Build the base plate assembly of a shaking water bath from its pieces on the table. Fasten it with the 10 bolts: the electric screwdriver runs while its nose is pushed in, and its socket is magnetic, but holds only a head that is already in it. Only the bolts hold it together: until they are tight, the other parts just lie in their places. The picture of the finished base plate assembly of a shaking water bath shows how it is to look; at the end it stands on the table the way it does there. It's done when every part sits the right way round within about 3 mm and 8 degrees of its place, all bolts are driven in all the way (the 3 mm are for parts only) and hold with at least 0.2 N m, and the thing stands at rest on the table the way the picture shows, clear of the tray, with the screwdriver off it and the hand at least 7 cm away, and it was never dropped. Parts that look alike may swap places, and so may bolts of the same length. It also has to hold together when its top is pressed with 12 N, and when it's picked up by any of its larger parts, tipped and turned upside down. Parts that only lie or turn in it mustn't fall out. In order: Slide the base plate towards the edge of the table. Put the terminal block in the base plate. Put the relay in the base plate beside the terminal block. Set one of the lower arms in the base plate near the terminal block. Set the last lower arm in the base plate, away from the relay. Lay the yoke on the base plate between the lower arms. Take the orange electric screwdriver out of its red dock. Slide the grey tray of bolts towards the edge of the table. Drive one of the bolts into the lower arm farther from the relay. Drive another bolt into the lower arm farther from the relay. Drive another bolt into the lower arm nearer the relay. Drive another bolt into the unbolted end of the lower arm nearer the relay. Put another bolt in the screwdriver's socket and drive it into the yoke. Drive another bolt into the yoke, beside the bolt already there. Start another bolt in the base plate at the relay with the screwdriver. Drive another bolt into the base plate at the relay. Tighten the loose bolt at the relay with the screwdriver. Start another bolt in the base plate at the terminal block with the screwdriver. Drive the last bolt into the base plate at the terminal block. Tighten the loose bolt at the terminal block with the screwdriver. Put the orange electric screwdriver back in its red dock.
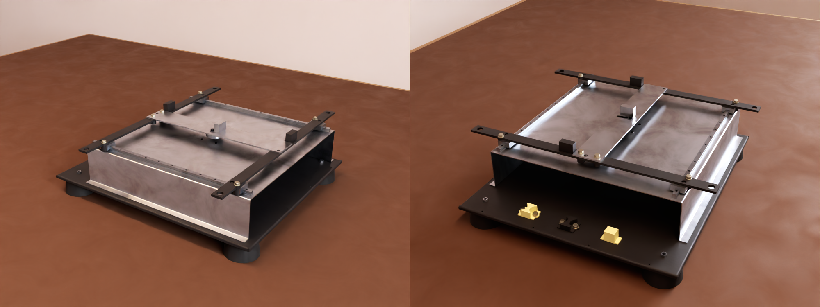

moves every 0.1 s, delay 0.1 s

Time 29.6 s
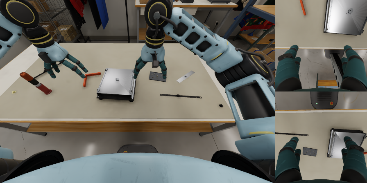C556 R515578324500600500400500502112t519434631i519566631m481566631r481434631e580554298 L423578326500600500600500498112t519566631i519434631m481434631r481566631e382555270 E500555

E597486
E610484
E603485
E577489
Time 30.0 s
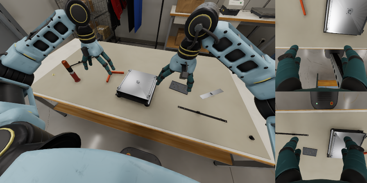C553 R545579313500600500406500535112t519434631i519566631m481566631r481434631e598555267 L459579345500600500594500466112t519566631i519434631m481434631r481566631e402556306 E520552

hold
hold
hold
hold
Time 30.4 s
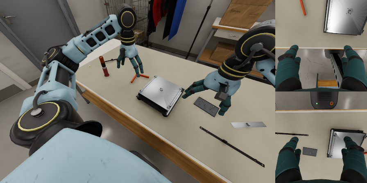C551 R565580298500600500418500558112t519434631i519566631m481566631r481434631e604556240 L491580351500600500582500443112t519566631i519434631m481434631r481566631e425556328 E535550

hold
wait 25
E494500
E475500
E445500
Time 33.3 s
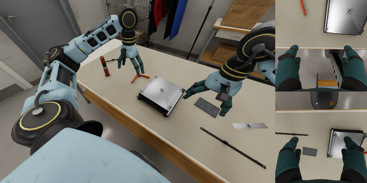C550 R564580299500600500417500556112t519434631i519566631m481566631r481434631e604556242 L488580351500600500583500444112t519566631i519434631m481434631r481566631e423556327 E534550

E411500
E381500
E359500
E348500
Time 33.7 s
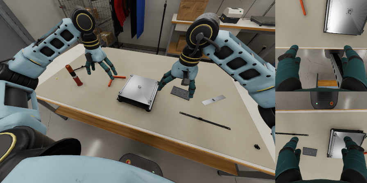C550 R528580320500600500401500516112t519434631i519566631m481566631r481434631e589556285 L438580335500600500599500484112t519566631i519434631m481434631r481566631e389556285 E509550

E349500
E362500
E386500
E420500
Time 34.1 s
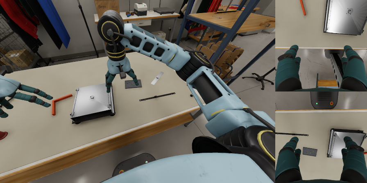C550 R471580320500600500410500457112t519434631i519566631m481566631r481434631e541556326 L388580281500600500590500543112t519566631i519434631m481434631r481566631e376556213 E474550

hold
hold
hold
hold
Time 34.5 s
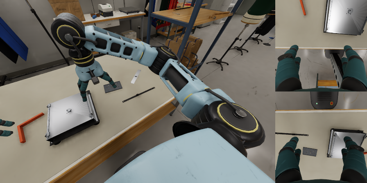C550 R458580314500600500417500444112t519434631i519566631m481566631r481434631e526556331 L382580263500600500583500556112t519566631i519434631m481434631r481566631e380556194 E465550

hold
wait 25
E511502
E538506
E571510
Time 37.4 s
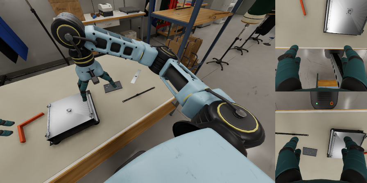C551 R459580315500600500416500445112t519434631i519566631m481566631r481434631e527556330 L382580265500600500584500555112t519566631i519434631m481434631r481566631e380556196 E466550

E599514
E610516
E601515
E573511
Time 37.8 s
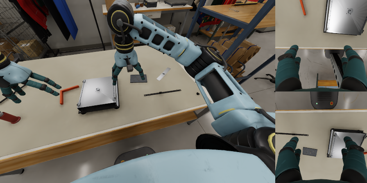C554 R501579325500600500401500487112t519434631i519566631m481566631r481434631e569555309 L410579313500600500599500513112t519566631i519434631m481434631r481566631e377555252 E492554

hold
hold
hold
hold
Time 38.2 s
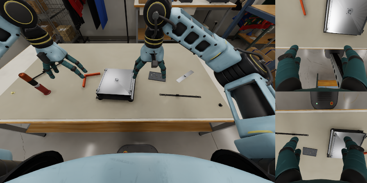C556 R514578324500600500400500501112t519434631i519566631m481566631r481434631e579554299 L422578325500600500600500500112t519566631i519434631m481434631r481566631e382554269 E500555

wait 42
R501500498500499501500
R498501496498498502500
R493503492495494505500e501500500
R486505488491491509500e502499500
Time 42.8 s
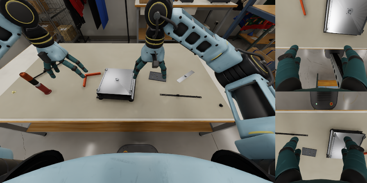C556 R514578323499600499400499499112t519434631i519566631m481566631r481434631e579555299 L422578325500600500600500499112t519566631i519434631m481434631r481566631e382554269 E500555

R480506483487487514500e503499499
R475505478484485519500e504501499 Le501501501
R469502473481483524500e504501499
R464497470479483530500e505502498
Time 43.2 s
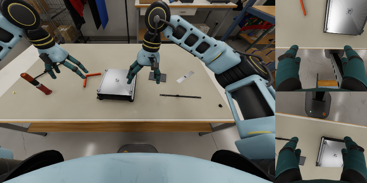C556 R506582317483597482403481485112t519434631i519566631m481566631r481434631e580555298 L422579325500600500600500499112t519566631i519434631m481434631r481566631e382555269 E500555

R459488471477484536500e505502498 Le501501501
R456478475476488542500e507502498
R455468484477495547500e507504498 Le501504502
R455456499477504551500e509504497
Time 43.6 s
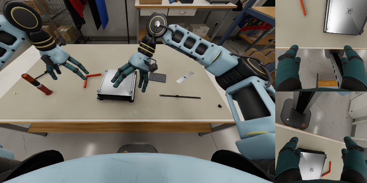C556 R490578307452574453424438480112t519434631i519566631m481566631r481434631e581556298 L422580325500600500600500499112t519566631i519434631m481434631r481566631e382556269 E500555

R459448519478514552500e509503497
R466446543480524551500e510504496
R477451570482536547500e510505496
R490461593482546540500e510505496
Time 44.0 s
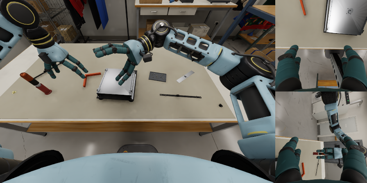C556 R475558315414521453472404508112t519434631i519566631m481566631r481434631e584555297 L422579325500600500600500499112t519566631i519434631m481434631r481566631e382556269 E500555

R502474603478552530500e510505496
R509484596469551520500e509503496
R507492572457543512500e508501497
R499503541445532507500e506498497 Le500498501
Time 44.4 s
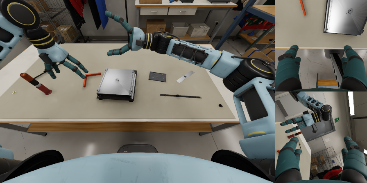C556 R474547349402482508519409538112t519434631i519566631m481566631r481434631e587557295 L422579325500600500600500499112t519566631i519434631m481434631r481566631e382556269 E500555

R491518513437523502500
R487536496435518493500e500494500
R492554492443517481500e495491502
R503564497456515468500e489485504 Le501501501
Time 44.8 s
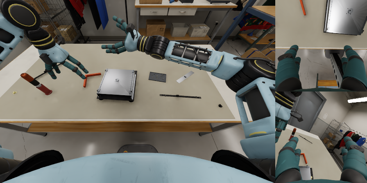C556 R472555357410502543538454581112t519434631i519566631m481566631r481434631e588556295 L422580325500600500600500499112t519566631i519434631m481434631r481566631e382556269 E500555

R516562502469512459500e484482506
R527555502477507456500
R533543495480502457500
R535532486481498460500
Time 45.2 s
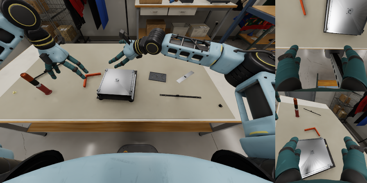C556 R477578357430556543532472590112t519434631i519566631m481566631r481434631e584550297 L422579325500600500600500499112t519566631i519434631m481434631r481566631e382556269 E500555

R536522480482496464500
R535513479483495469500
R535504483485495474500
R534498488487497478500
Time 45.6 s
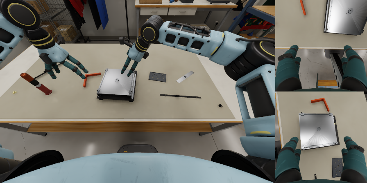C556 R490587351458587524518482597112t519434631i519566631m481566631r481434631e579544298 L422579325500600500600500499112t519566631i519434631m481434631r481566631e382556269 E500555

R531493493490498481500
R526491496493500485500
R520492498496500490500
R513494499498501494500
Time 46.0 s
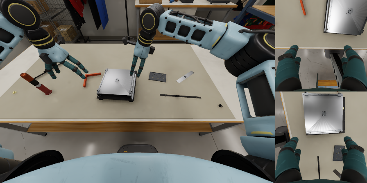C556 R501585348478597512513491599112t519434631i519566631m481566631r481434631e576539298 L422579325500600500600500499112t519566631i519434631m481434631r481566631e382556269 E500555

R507497499
hold
hold
hold
hold
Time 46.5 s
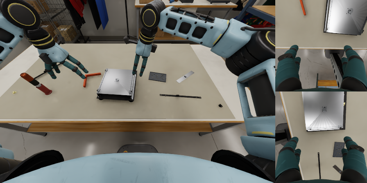C556 R503584348480597511513491599112t519434631i519566631m481566631r481434631e576538297 L422579325500600500600500499112t519566631i519434631m481434631r481566631e382556269 E500555

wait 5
Rt500502500i500498500m500498500r500502500 Lt500498500i500502500m500502500r500497500
R501503499t500512500i500488500m500488500r500512500 L501501500501503500500t500488500i500512500m500512500r500488500
R501508499t500512500 L501504502501507501500t500488500i500512500m500512500r500488500e500497500
R501519498t500511500i500489500m500489500r500511500e500512502 L500510506502514501500t500489500i500511500m500511500r500489500
R501529497500500500500t500511500i500489500m500489500r500511500 L498515511503522501500t500489500i500511500m500511500r500489500e499497499
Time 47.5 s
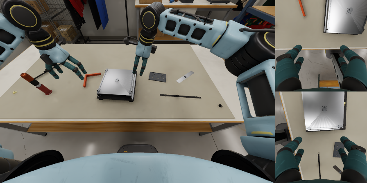C556 R503586348480597511513491599094t519445631i519556632m481556632r481444631e576539298 L422581326499600500600501494095t519555631i519444631m481444631r481556631e382557269 E500555

R502543497t500511500i500489500m500489500r500511500 L497522517505531501500t500489500i500511500m500511500r500489500
R502550499t500505501i500492501m500492501r500508501 L495526522506539501500t500489500i500511500m500511500r500489500
R502554499t500517499i500473498m500473498r500527498 L495532524507545501500t500489500i500511500m500511500r500489500
R501549499t500530494i500455489m500455489r500545489 L495535525507548500500t500490500i500511500m500511500r500489500
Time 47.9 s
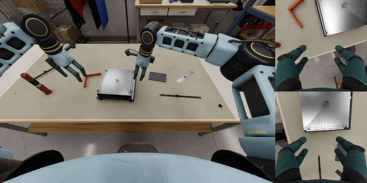C556 R503601348481598511513491599073t519455632i519545632m481545632r481455632e577545298 L421588332499600505590503457070t519542631i519456631m481456631r481544631e381557269 E500555

R500539499t500499499i500502499m500502499r500498499 L495536526508550499500t500496500i500509500m500509500r500495500
R501527499 L493537528508552497500t500496500i500505500m500505500r500495500
R502515499 L493537528508552496500i500502499m500502499
R502507499 L493536528507550495500t500489498i500514497m500514497r500485497
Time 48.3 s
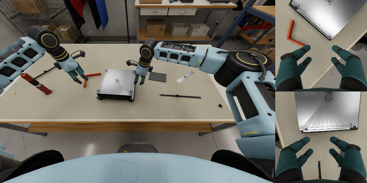C556 R503614348481598511513491599058t519461631i519535631m481535631r481465631e577552299 L419601342507599511550506414053t519535631i519465632m481465632r481536632e382560269 E500555

L494532525506544495500t500481495i500527493m500527493r500472493
L495527521505538496500t500502500i500499500m500499500r500501500
L497520515504529497500
L499514510503520498500t500511502
